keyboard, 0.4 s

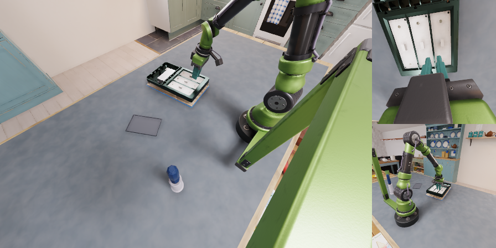R 51 437 587, -18 98 8, 49 2 87, 15. Camera 533, 0 84 55, 100 0 0

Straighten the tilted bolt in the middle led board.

> a15 f11 s16 k2 e9 l4 x3
